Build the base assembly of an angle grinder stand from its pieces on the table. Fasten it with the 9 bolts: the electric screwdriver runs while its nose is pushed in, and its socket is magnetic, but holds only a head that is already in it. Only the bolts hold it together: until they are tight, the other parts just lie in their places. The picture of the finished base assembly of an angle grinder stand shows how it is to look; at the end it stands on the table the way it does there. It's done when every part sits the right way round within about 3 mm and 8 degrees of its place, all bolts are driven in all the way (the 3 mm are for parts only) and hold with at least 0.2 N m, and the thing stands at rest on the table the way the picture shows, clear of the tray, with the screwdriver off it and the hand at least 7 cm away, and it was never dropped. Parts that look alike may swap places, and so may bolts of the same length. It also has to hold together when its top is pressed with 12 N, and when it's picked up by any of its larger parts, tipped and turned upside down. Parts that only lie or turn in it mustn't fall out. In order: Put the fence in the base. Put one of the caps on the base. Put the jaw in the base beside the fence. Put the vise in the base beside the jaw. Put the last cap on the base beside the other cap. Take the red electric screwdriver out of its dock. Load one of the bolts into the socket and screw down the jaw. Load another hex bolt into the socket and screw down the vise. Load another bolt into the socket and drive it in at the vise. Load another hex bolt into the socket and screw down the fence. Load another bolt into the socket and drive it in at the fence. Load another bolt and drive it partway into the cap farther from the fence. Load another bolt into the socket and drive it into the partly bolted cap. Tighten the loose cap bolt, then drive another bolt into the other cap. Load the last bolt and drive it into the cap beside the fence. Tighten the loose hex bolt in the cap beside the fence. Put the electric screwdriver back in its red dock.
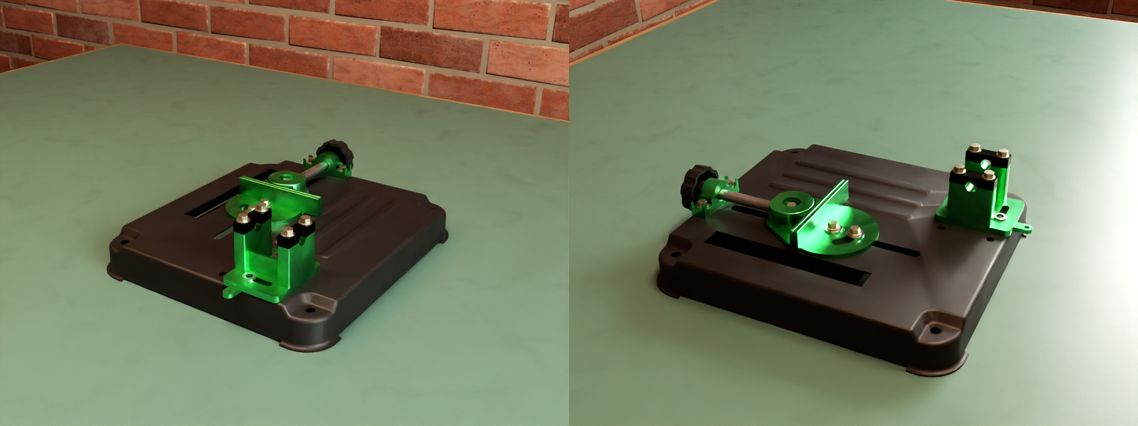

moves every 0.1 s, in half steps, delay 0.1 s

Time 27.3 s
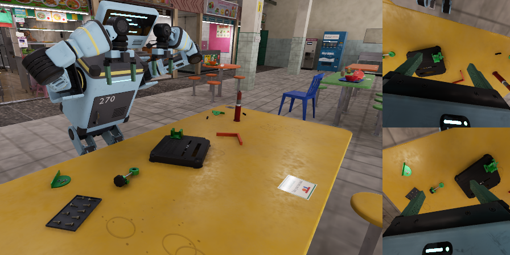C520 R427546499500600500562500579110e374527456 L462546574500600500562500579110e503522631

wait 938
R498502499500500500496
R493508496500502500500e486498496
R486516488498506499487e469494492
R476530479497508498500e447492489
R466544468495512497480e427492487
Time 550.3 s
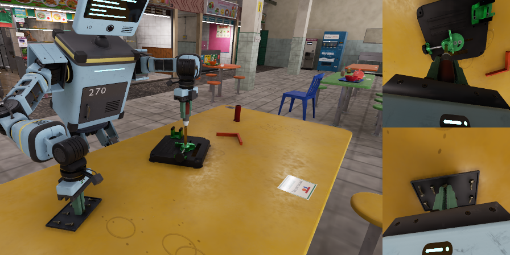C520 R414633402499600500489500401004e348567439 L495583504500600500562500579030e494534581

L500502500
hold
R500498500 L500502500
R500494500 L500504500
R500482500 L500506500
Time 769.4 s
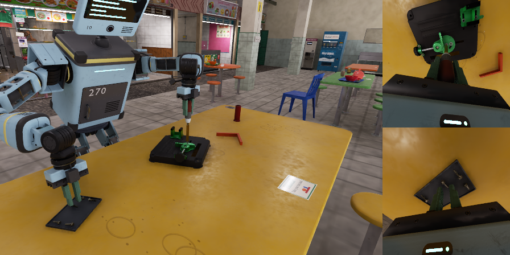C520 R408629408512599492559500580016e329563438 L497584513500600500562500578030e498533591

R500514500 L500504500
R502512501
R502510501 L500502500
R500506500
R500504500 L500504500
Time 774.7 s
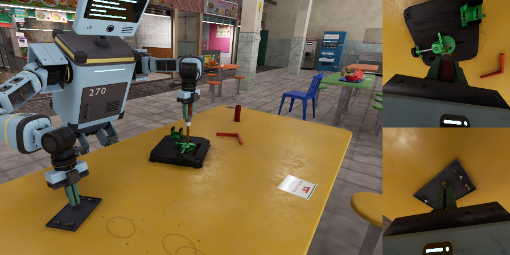C520 R408627408512599492559500580004e329562437 L498588514500600501562499578030e498535590

R500484500 L500504500
hold
hold
hold
R500500500
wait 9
R502498504500504500500
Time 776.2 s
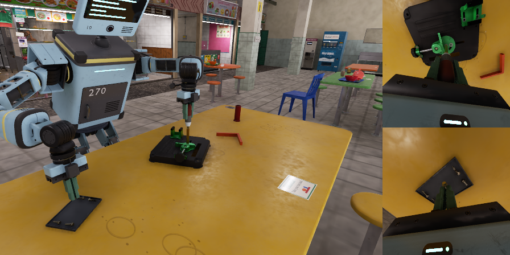C520 R408624408512599492559500580004e329561437 L498588514500600501562499578030e498535590

R507496512503510499500 L498504499
R513492523507518500500
R524486540513532502500 L497504498
R535482557521546502500 L497504498499500502500
R547476570526556501500 L500504500
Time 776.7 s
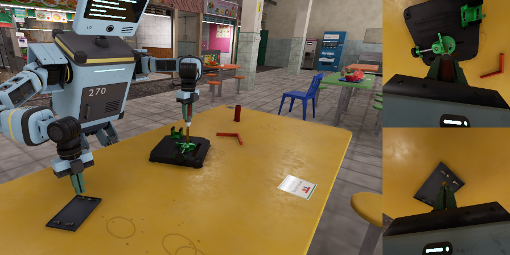C520 R412621415510599497574494567004e331562437 L497588513501600501562499578030e498535590

R551472579526564501500
R553470583528568502500 L502502501
R553470583531570501500 L502502501
R556472583531568501500
R557472581528568502500e533508505
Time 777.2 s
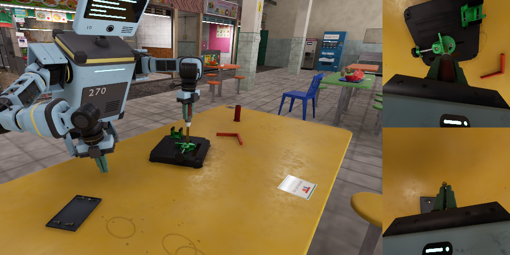C520 R428613439515597518599485501004e343566438 L497588513500600500562500578030e498535590

R557472581528570502500
R556472578529570500500
R555472577529566500500
R550474569526560501500
R542478556521550502500
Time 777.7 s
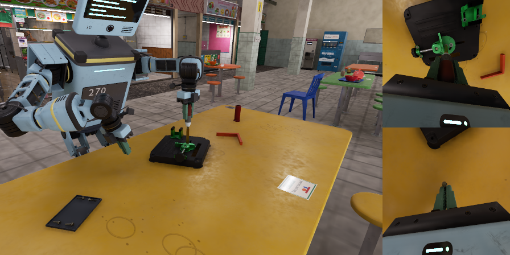C520 R441606459527592529583493444004e350569440 L497588513500600500562500578030e498535590

R531484540514536500500
R521490523508522498500
R509494511504510501500
R505496503
R504496501
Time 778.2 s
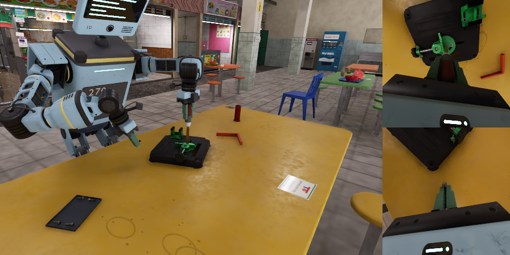C520 R447602467534589530567500426004e354571441 L497588513500600500562500578030e498535590

R502498501
hold
R502498501
hold
R502498501
R502498501
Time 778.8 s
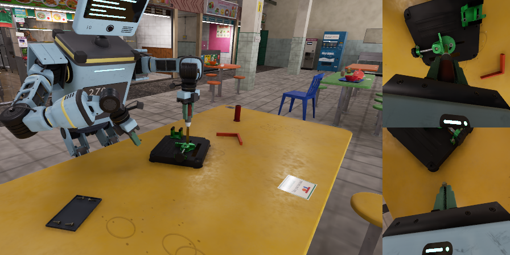C520 R448602467534589530567500426004e355571441 L497588513500600500562500578030e498535590

hold
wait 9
L500504500
L500508500
L500512500
L500514500
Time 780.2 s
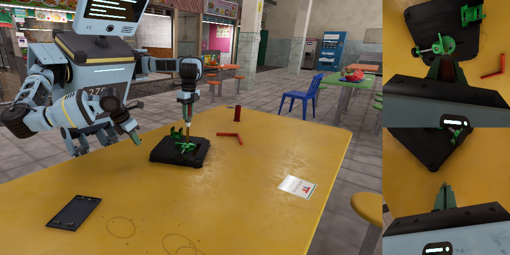C520 R448601467534589530567500426004e355571441 L497588513500600500562500578030e498535590

hold
L500512500
hold
hold
hold
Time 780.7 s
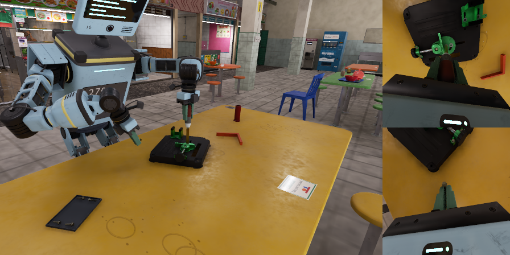C520 R448601467534589530567500426004e355571441 L497589513500600500562500578030e498536590

R503500499
hold
L500510500
hold
L500510500
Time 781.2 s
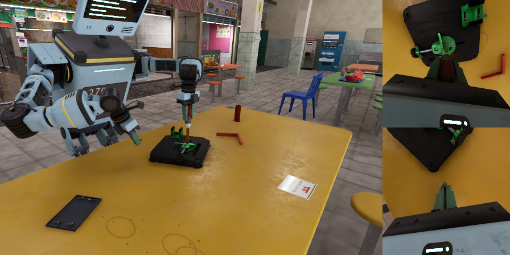C520 R448601467534589530567500426004e355571441 L497589513500600500562500578030e498536590

L500512500
hold
hold
hold
hold
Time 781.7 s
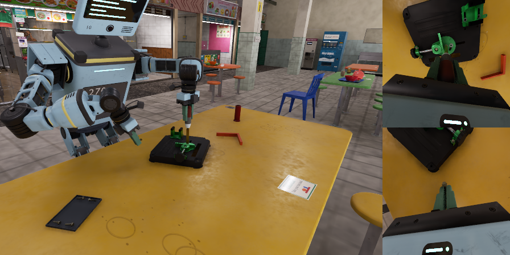C520 R448601467534589530567500426004e355571441 L497590513500600500562500578030e498536590

L500510500
hold
L500510500
hold
L500512500
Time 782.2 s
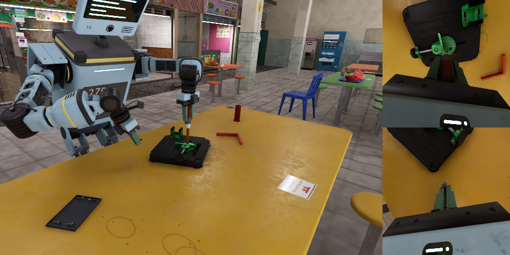C520 R448601467534589530567500426004e355571441 L497590513500600500562500578030e498536590

hold
hold
hold
hold
L502510501
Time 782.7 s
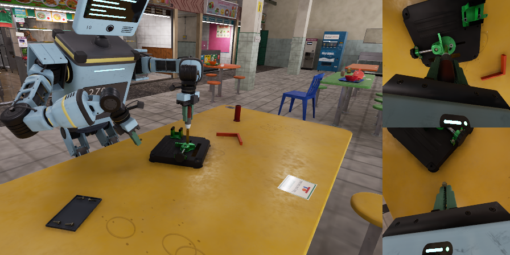C520 R448601467534589530567500426004e355571441 L497590513500600500562500578030e498536590

hold
hold
hold
L500508500
hold
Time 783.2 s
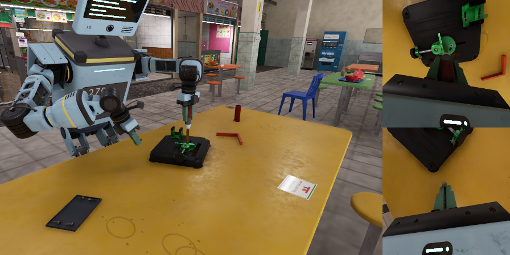C520 R448601467534589530567500426004e355571441 L497590513500600500562500579030e498536590

L500504500e500494500
L500500500
L500498500
L500498500
L500498500
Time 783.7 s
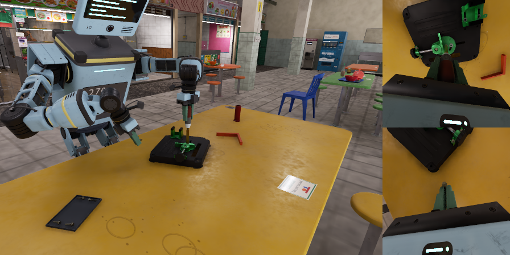C520 R448601467534589530567500426004e356571441 L497589513500600500562500578030e498535590

hold
hold
hold
hold
hold
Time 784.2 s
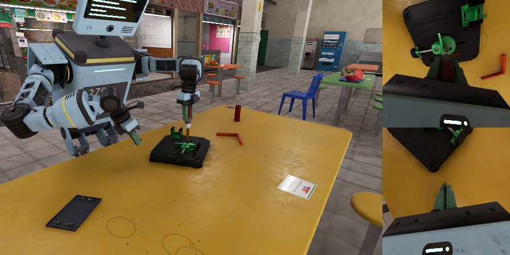C520 R448601467534589530567500426004e356571441 L497589513500600500562500578030e498535590

hold
hold
hold
hold
hold
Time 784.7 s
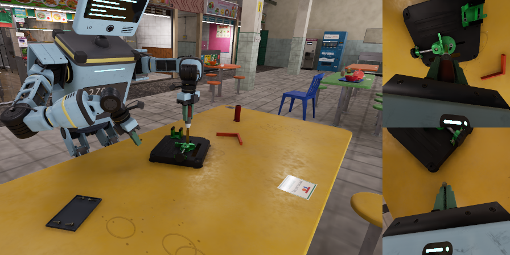C520 R448601467534589530567500426004e356571441 L497589513500600500562500578030e498535590

hold
hold
hold
hold
hold
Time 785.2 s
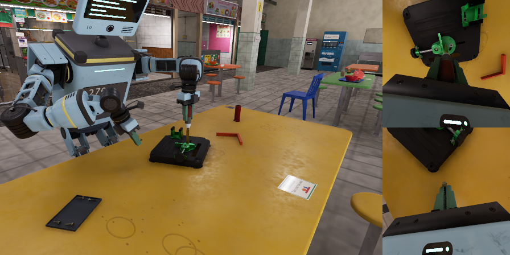C520 R448601467534589530567500426004e356571441 L497589513500600500562500578030e498535590

hold
hold
hold
hold
hold
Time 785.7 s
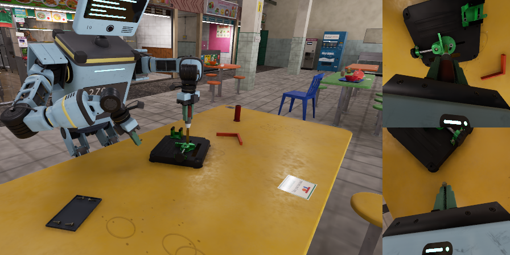C520 R448601467534589530567500426004e356571441 L497589513500600500562500578030e498535590

hold
hold
hold
hold
hold
